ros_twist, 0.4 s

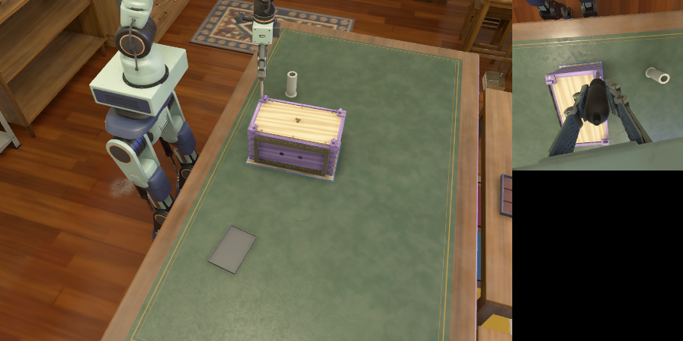R 376 164 1062, -2 -1 -100, -20 98 0, 30. Base. Camera 738 -1001 2000, -20 60 -77, 95 31 -1

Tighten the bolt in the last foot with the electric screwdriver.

twist: {linear: {x: 0.002, y: -0.001, z: 0.000}, angular: {x: 0.00, y: 0.00, z: 0.00}}
gripper: {position: 0.000}
cmd_vel: {linear: {x: 0.000, y: 0.000}, angular: {z: 0.000}}
